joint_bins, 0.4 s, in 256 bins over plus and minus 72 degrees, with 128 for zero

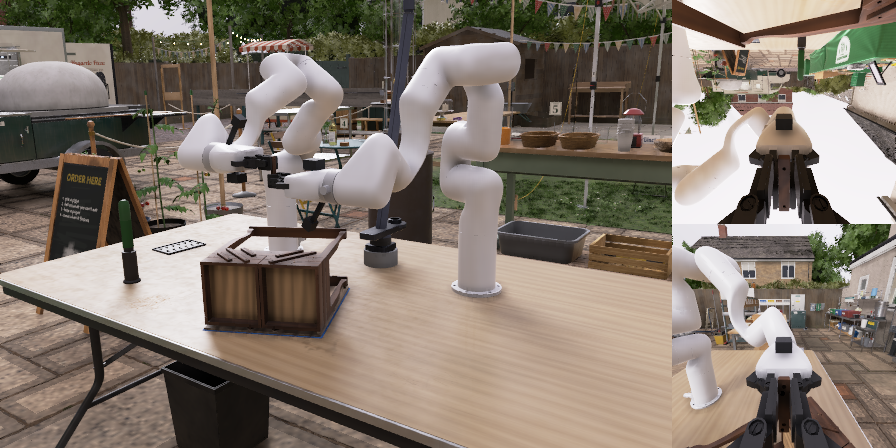R joints 109 35 -111 141 113 114 -124, 429 -33 352, 0 100 -1, 100 0 0, 11. L joints 26 -4 -13 140 99 80 -137, 429 10 313, 0 -100 0, 100 0 0, 22. Camera 1466 958 544, -77 -59 -23, -60 80 -3

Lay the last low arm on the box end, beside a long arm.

128 128 128 128 128 128 128 1 128 128 128 128 128 128 128 0
